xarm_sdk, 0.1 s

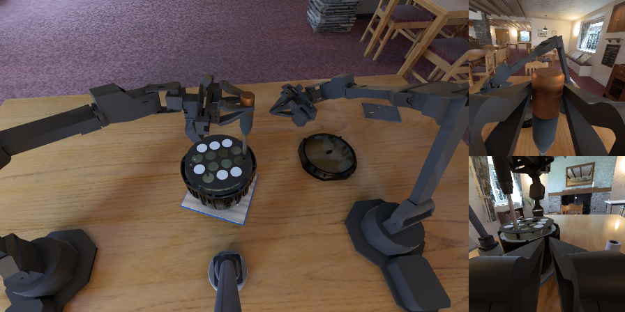R 393 -176 208, -35 93 -6, 94 35 -2, 5. L 264 -74 355, -12 -99 -6, -99 12 0, 31. Head -6 54. Camera -87 -8 659, 59 -6 -81, -10 -99 0
right.set_servo_cartesian([392.7, -176.5, 208.3, -163.4, -86.5, 94.0])
right.set_gripper_position(69)
left.set_servo_cartesian([263.7, -73.6, 354.9, -176.7, -86.8, -100.0])
left.set_gripper_position(393)
head.move(-5.9, 53.9)

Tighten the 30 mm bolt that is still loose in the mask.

right.set_servo_cartesian([392.7, -176.5, 208.3, -161.6, -86.5, 92.2])
left.set_servo_cartesian([263.9, -73.5, 354.4, -175.6, -86.9, -101.1])
left.set_gripper_position(331)
